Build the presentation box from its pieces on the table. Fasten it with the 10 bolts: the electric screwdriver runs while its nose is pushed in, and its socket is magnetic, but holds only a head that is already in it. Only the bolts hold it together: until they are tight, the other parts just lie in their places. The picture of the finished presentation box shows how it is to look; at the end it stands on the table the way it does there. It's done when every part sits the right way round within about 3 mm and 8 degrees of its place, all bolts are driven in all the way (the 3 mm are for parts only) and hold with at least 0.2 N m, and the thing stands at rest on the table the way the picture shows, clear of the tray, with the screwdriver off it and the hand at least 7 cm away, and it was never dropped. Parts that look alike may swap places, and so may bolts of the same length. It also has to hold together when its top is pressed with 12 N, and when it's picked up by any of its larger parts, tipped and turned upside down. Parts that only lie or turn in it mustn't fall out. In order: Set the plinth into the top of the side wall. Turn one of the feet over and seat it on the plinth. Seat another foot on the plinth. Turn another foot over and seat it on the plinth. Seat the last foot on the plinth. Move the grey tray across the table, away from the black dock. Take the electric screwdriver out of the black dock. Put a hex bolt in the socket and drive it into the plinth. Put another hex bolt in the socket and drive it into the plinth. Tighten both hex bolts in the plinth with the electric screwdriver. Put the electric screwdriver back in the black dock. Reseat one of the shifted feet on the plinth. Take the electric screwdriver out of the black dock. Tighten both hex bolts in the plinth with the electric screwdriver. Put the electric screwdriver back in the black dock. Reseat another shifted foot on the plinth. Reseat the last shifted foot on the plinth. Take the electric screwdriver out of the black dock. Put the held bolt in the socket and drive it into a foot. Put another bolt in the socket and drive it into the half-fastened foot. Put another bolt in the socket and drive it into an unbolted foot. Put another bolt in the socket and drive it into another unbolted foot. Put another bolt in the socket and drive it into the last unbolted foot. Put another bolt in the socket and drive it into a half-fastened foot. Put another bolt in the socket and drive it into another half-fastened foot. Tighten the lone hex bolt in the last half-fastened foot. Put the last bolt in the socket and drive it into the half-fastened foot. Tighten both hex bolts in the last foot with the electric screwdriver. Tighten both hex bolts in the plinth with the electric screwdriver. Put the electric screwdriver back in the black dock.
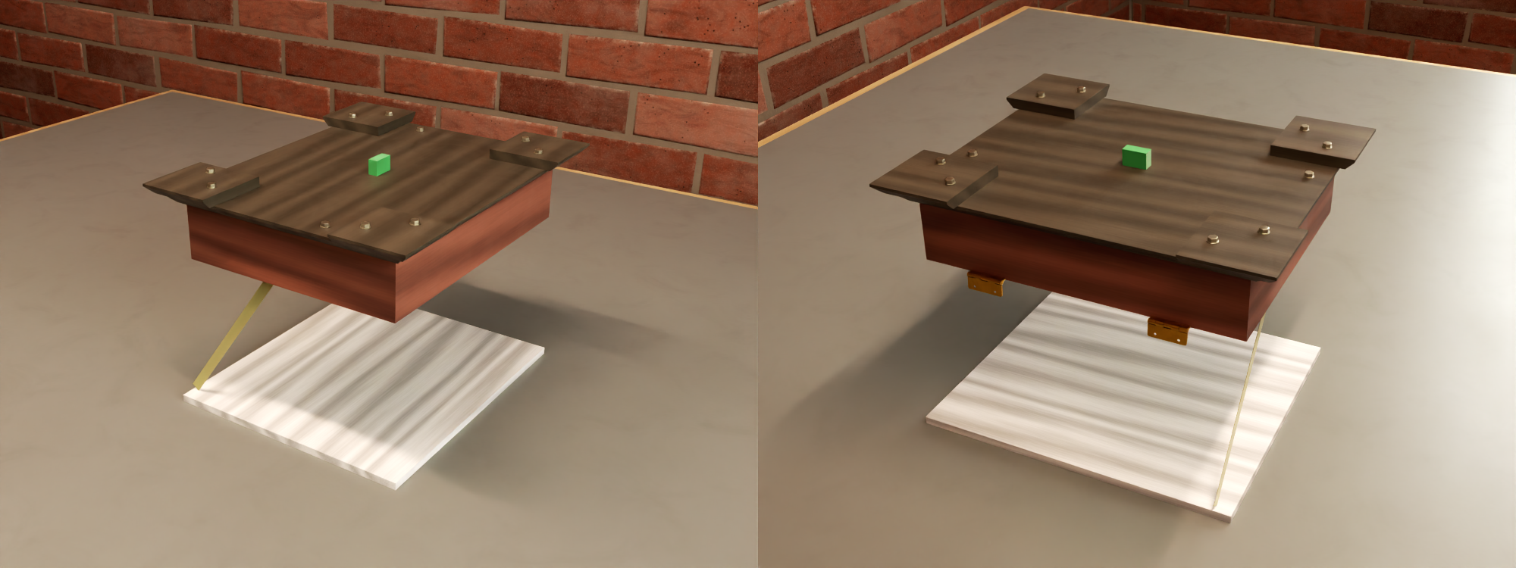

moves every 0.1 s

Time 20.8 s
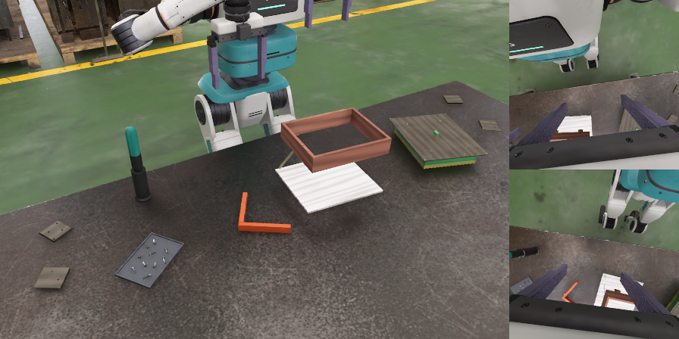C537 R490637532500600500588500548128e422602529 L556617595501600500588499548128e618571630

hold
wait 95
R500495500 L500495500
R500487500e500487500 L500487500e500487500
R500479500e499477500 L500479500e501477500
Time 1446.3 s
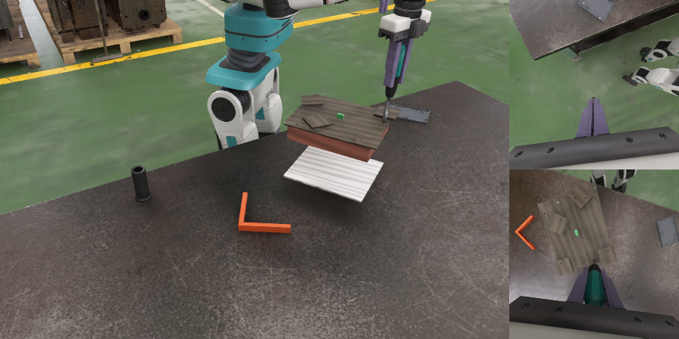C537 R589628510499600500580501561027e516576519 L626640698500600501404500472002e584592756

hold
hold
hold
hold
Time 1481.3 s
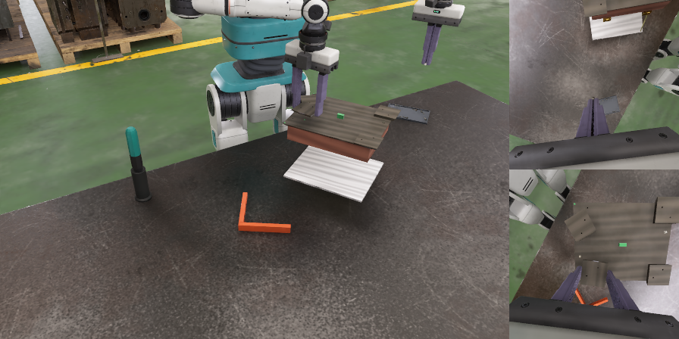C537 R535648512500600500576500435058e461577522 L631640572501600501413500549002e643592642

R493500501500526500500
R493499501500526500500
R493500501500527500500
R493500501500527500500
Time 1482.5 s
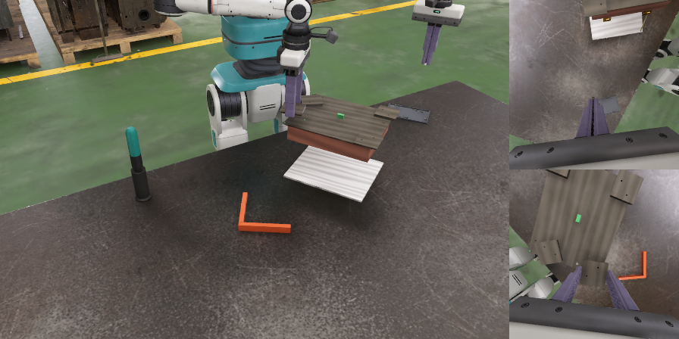C537 R525648512500600500466500406058e451576521 L631640572501600501413500549002e643592642

R495508501500518500500
R497511501499513500500
R498512500500507500500
R499511500
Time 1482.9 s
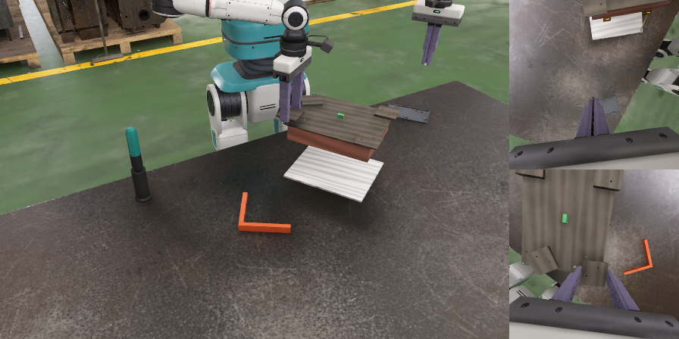C537 R524653513500600500451500413058e450576521 L631640572501600501413500549002e643593642

R499507500500501500500
hold
hold
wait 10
R501501500
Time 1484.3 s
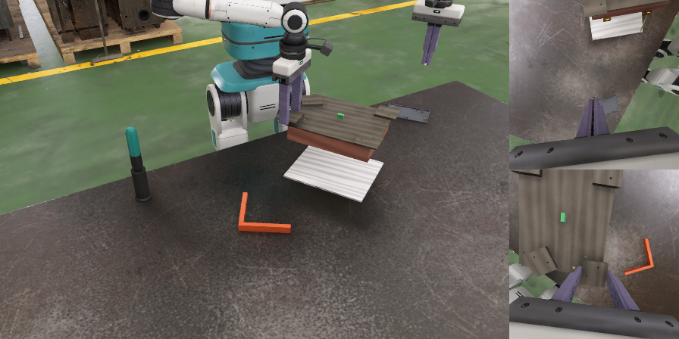C537 R524654513500600500450500413058e450577521 L631640572501600501413500549002e643593642

R503502499
R504502498
R504503498
R504504498
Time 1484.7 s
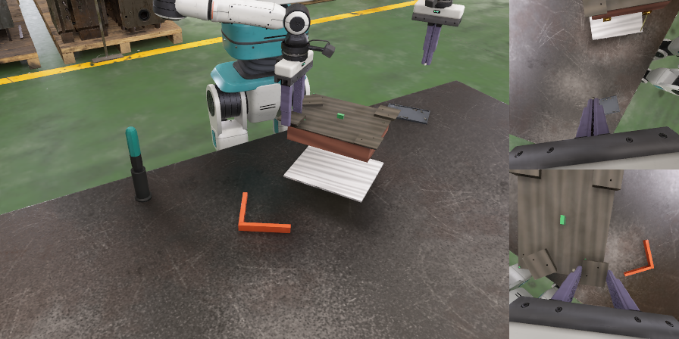C537 R525655512500600500450500413058e451578521 L631640572501600501413500549002e643593642

R503504499
R501504499
R500503499
hold
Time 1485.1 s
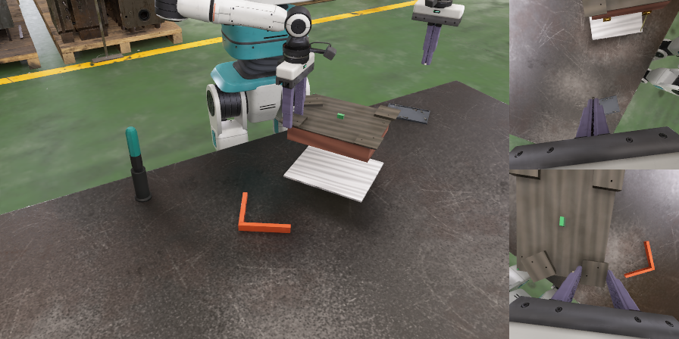C537 R526656512500600500450500413058e452579521 L631640572501600501413500549002e643592642

hold
hold
R500502501
hold
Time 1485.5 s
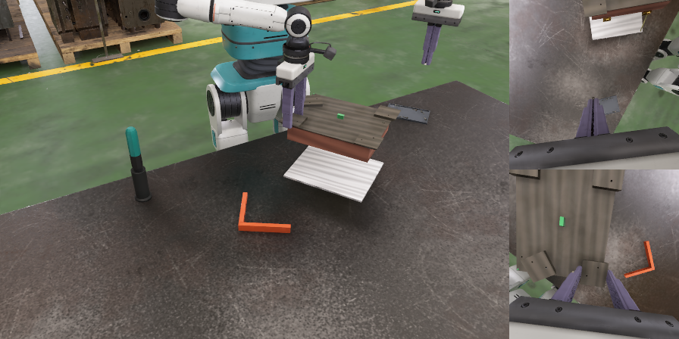C537 R526656512500600500450500413058e452579521 L631640572501600501413500549002e643593642

hold
R499501501
R498502501
R498502500
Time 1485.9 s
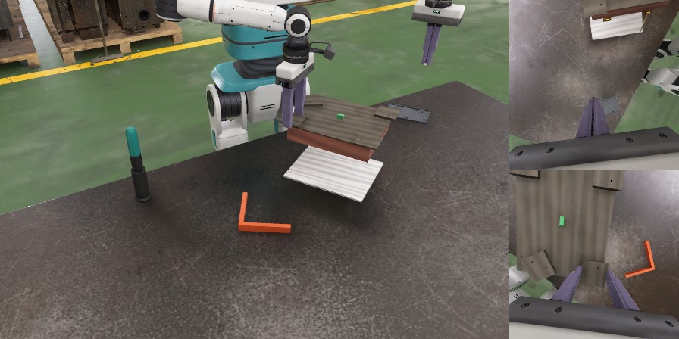C537 R526656512500600500450500413058e452579521 L631640572501600501413500549002e643593642

R499501499
hold
R501500499
R501500500
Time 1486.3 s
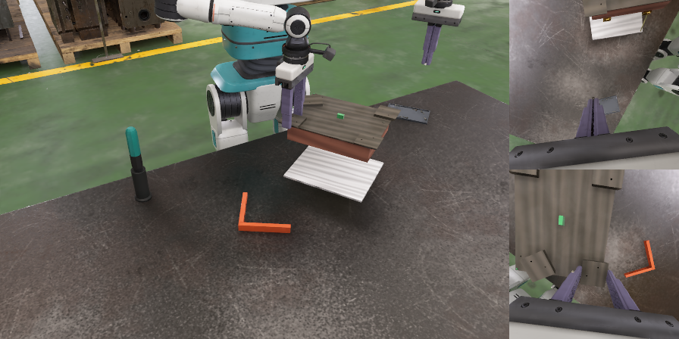C537 R525657512500600500450500413058e452579521 L631640572501600501413500549002e643593642

hold
R500500501
hold
hold
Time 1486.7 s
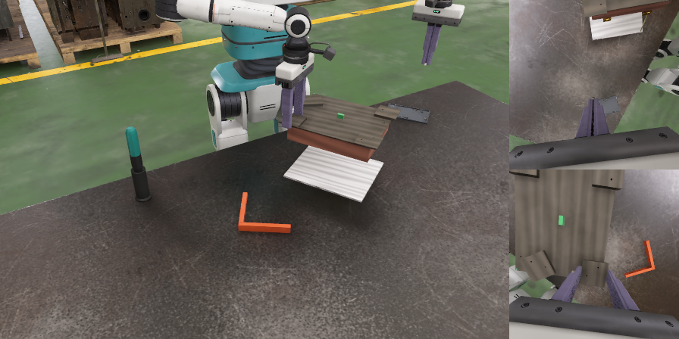C537 R525657512500600500450500413058e452579521 L631640572501600501413500549002e643593642

hold
hold
hold
hold
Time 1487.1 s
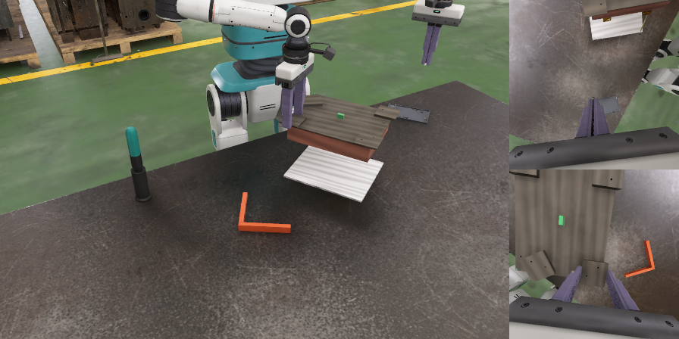C537 R525656512500600500450500413058e452579521 L631640572501600501413500549002e643593642

R501500500
hold
R501499500500500500514
R501499500500500500512
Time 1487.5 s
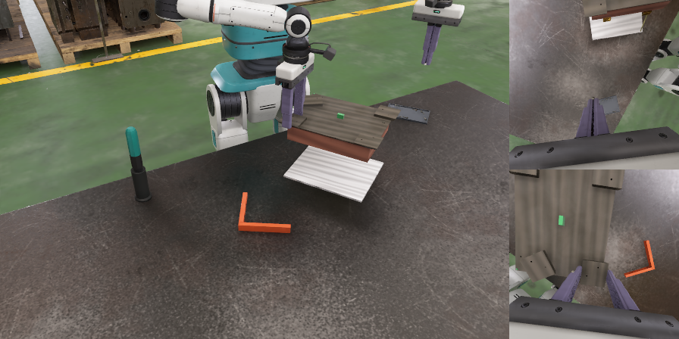C537 R525656512500600500450500413058e452579521 L631640572501600501413500549002e643593642

hold
hold
R500499501
R500495501
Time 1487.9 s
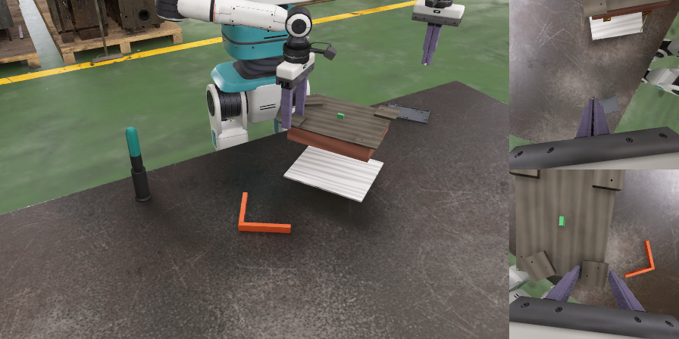C537 R526656512500600500450500413070e452578521 L631640572501600501413500549002e643593642

R500489501
R499485500
R499485500
R500491500
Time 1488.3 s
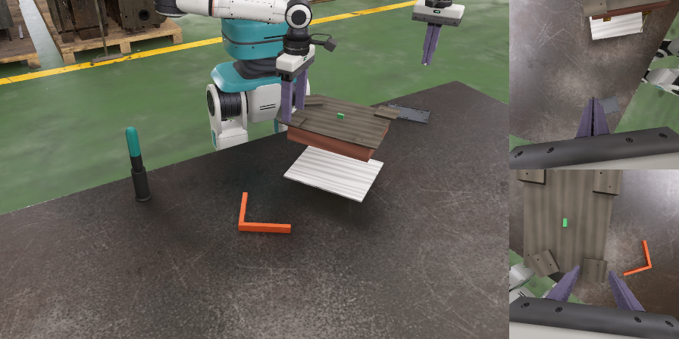C537 R526650512500600500450500413070e452576521 L631640572501600501413500549002e643592642

R500497500
hold
hold
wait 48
R500496500
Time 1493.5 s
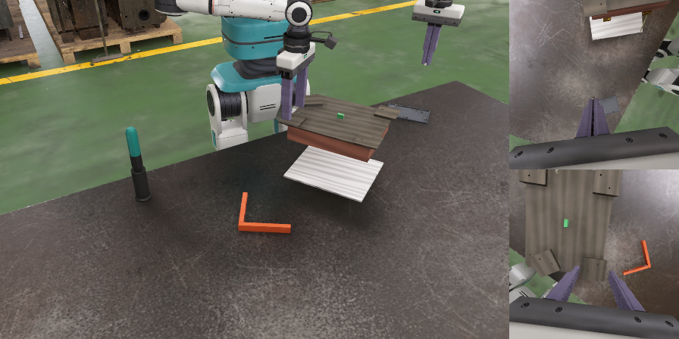C537 R526649512500600500450500413070e452576521 L631640572501600501413500549002e643593642

R500492500
R501488502500499500500
R503486505500497500510
R507488512500493500500
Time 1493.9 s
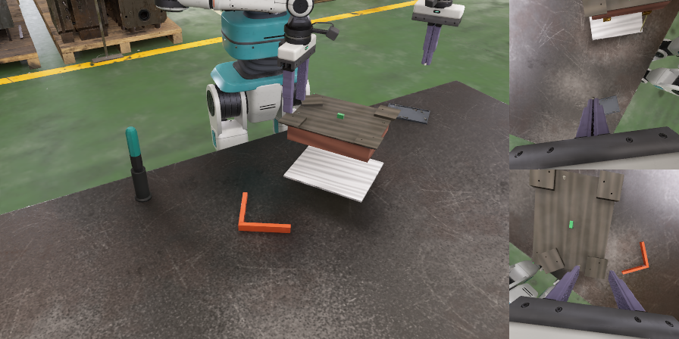C537 R527644514500600500453500412070e452573522 L631640572501600501413500549002e643593642

R512492521500489500500
R517494529500485500500
R520496536500482500500
R521498537500481500500
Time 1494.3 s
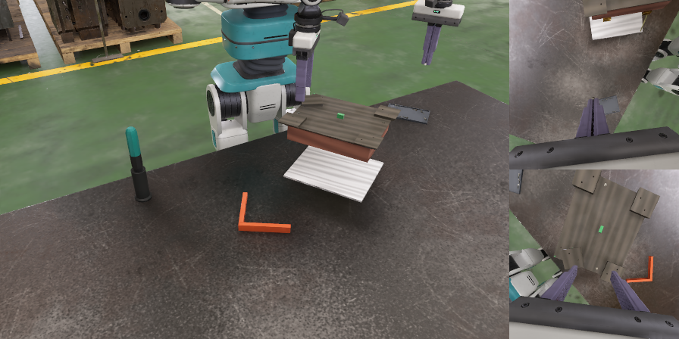C537 R534642528500600500476500403080e458572522 L631640572501600501413500549002e643593642

R520499535500481500500
R516501530501484500500
R512504524501488500500
R508505515501492500500
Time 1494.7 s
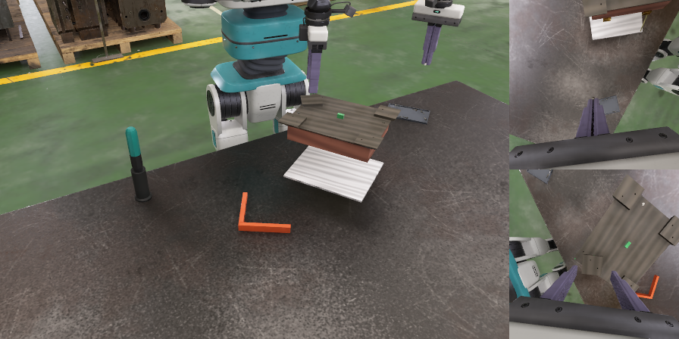C537 R541643540500600500498500400080e467572523 L631640572501600501413500549002e643593642

R504505507500496500500
hold
hold
R500500500
hold
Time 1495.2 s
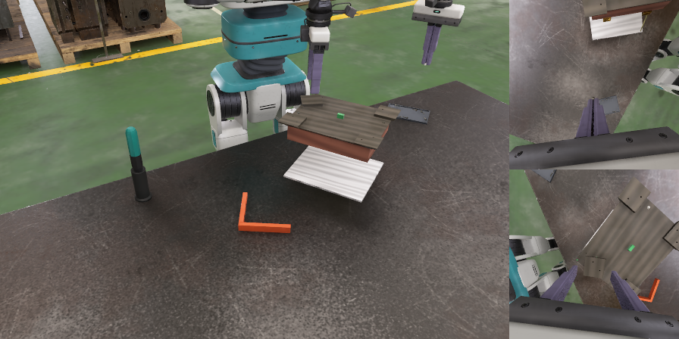C537 R542644541500600500500500400080e469572524 L631640572501600501413500549002e643593642

hold
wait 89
R500502500500499500492
R499505500
R499510500
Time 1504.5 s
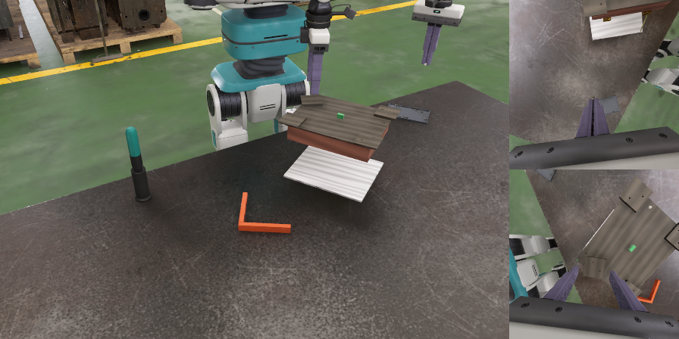C537 R541645541500600500501500400072e469573524 L631640572501600501413500549002e643593642

R500514499
R501517499
R500519499
R499517499
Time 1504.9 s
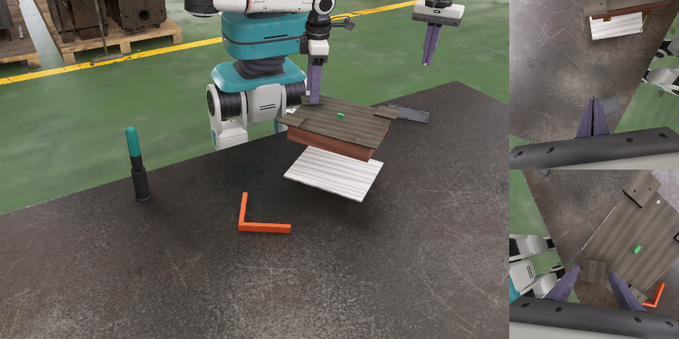C537 R541653540499600500501500400072e469577523 L631640572501600501413500549002e643593642

R499513500
R500509501e500501500
R500505500
R500502500
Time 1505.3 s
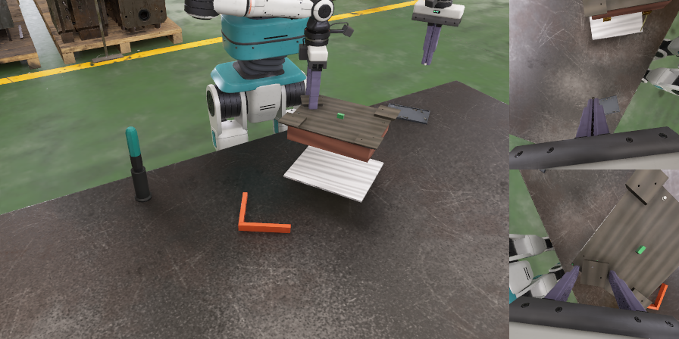C537 R541656540500600500501500400072e469578523 L631640572501600501413500549002e643593642

hold
hold
R500500500500500500460
R500500500500500500460
R500500500500500500460
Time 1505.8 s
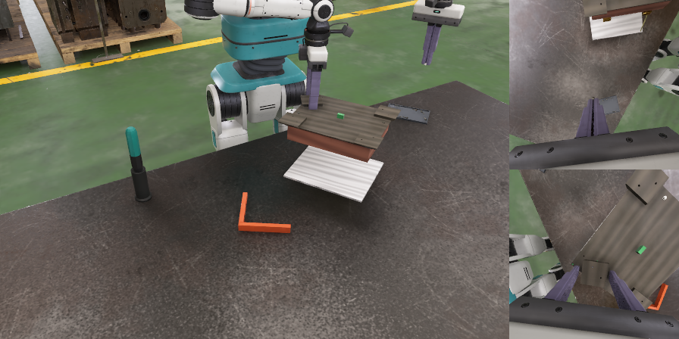C537 R541657540500600500501500400072e469578523 L631640572501600501413500549002e643593642

hold
hold
R500500500500500500460
R500500500500500500490
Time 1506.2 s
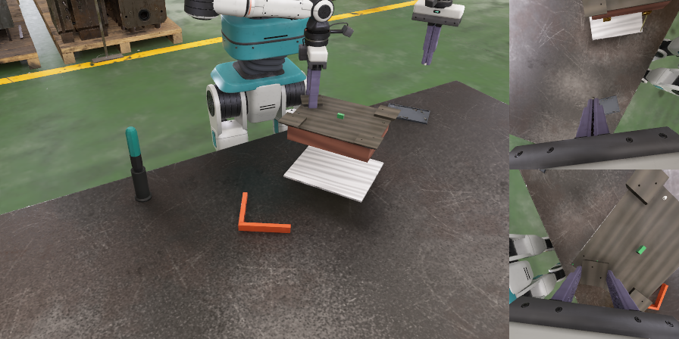C537 R541657540500600500501500400058e469578523 L631640572501600501413500549002e643593642

R500500500500500500490
R500500500500500500490
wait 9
R500499499
R500498499
R500497500
R499497499
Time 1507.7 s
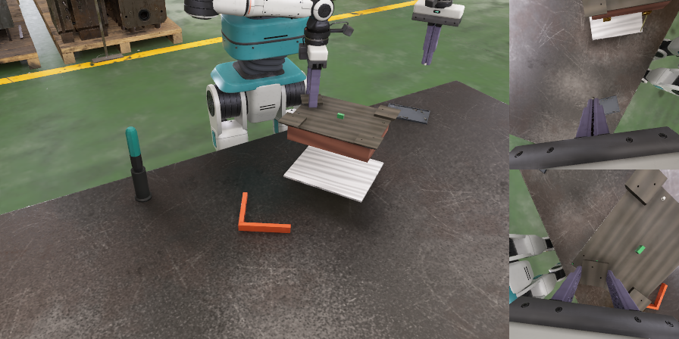C537 R541656540500600500501500400058e469578523 L631640572501600501413500549002e643593642

R498499497
R498500495
R497500493
R497500493
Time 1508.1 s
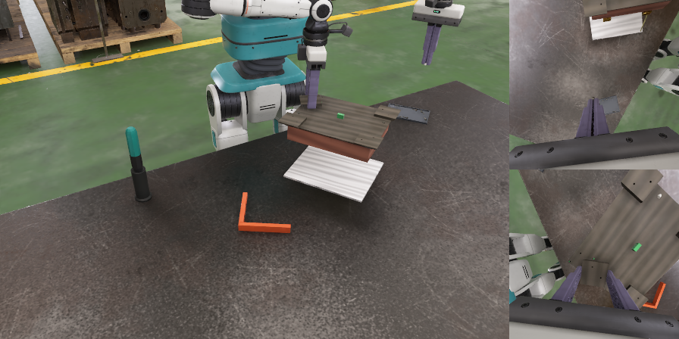C537 R540655538500600500501500400058e468578523 L631640572501600501413500549002e643593642

R498500495
R499500496
R499501498
R499502500
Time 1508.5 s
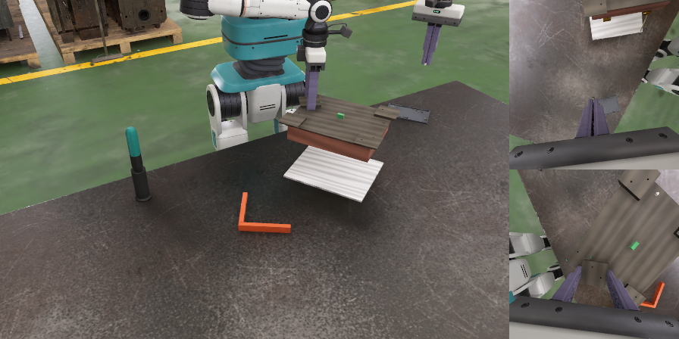C537 R539656536500600500501500400058e467578522 L631640572501600501413500549002e643593642

R500503500
R500503500500500500515
R500501500500500500508
hold
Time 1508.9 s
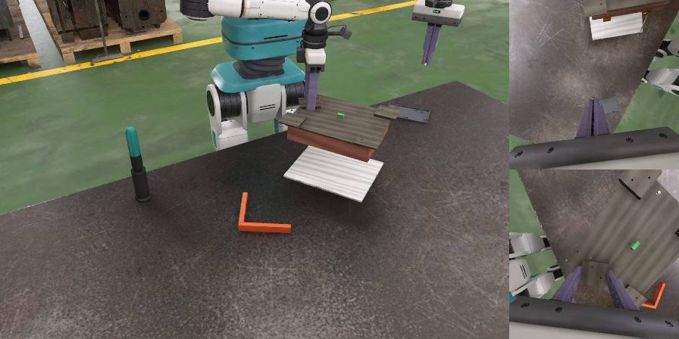C537 R539657536500600500501500400064e467578522 L631640572501600501413500549002e643593642

R500500500
hold
hold
hold
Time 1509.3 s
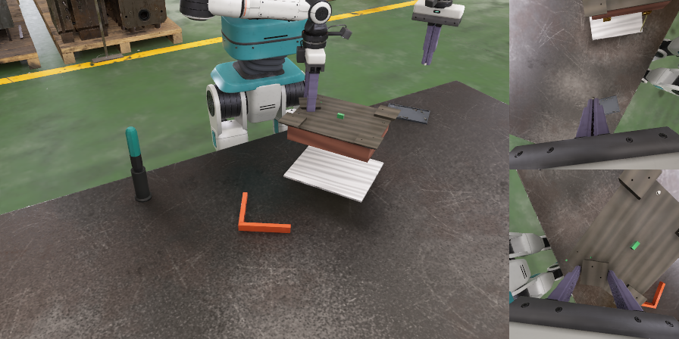C537 R539657536500600500501500400066e467578522 L631640572501600501413500549002e643593642

hold
hold
hold
hold
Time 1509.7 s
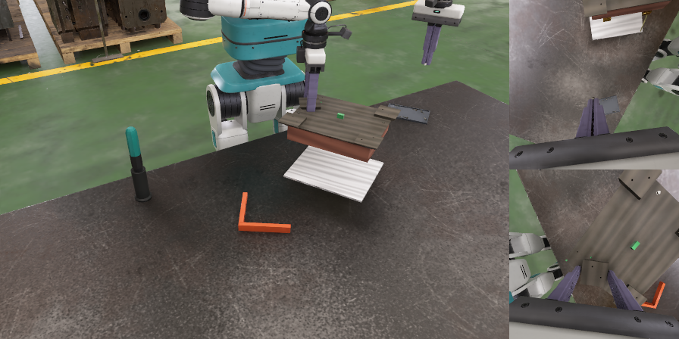C537 R539657536500600500501500400066e467578522 L631640572501600501413500549002e643593642

R500501500
hold
hold
R500502500500500500460
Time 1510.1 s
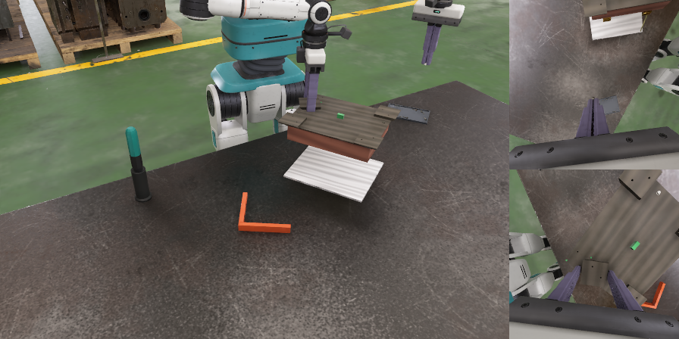C537 R539657536500600500501500400066e467578522 L631640572501600501413500549002e643593642

R500502500500500500460
R500502500500500500460
hold
R500501500500500500460
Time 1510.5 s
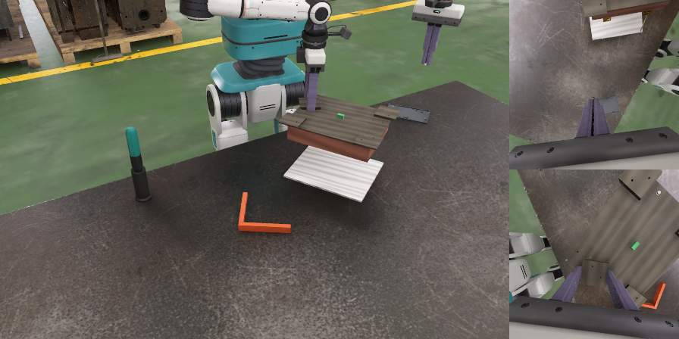C537 R539657536500600500501500400059e467579522 L631640572501600501413500549002e643593642

R499501500500500500490
R499502500500500500490
R500502500500500500490
hold
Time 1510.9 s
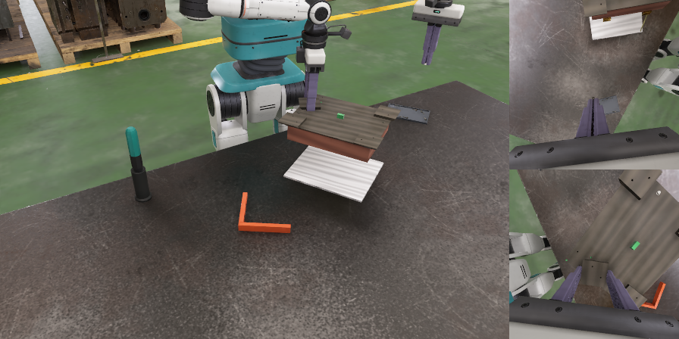C537 R539657536500600500501500400058e466579522 L631640572501600501413500549002e643593642

hold
hold
hold
R500502500
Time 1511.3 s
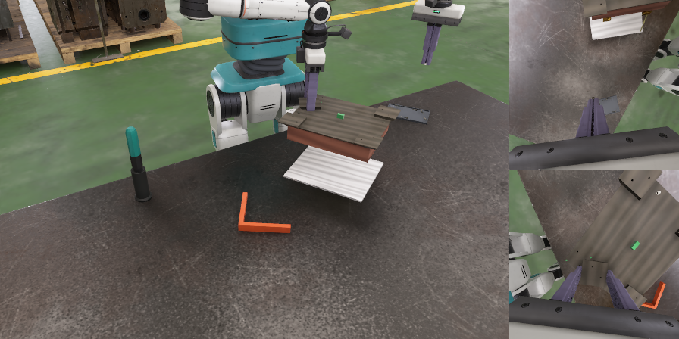C537 R539657536500600500501500400058e467579522 L631640572501600501413500549002e643593642

hold
hold
hold
hold
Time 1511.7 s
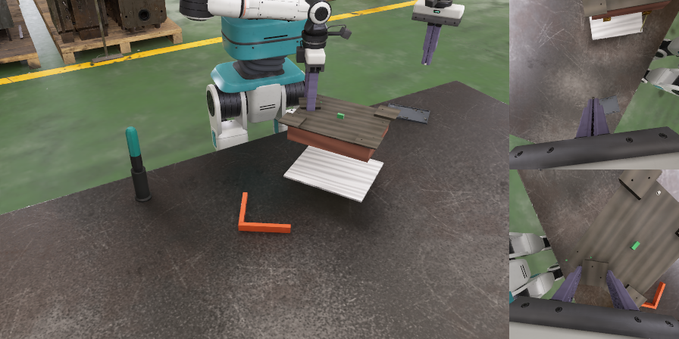C537 R539657536500600500501500400058e466579522 L631640572501600501413500549002e643593642

hold
hold
hold
hold
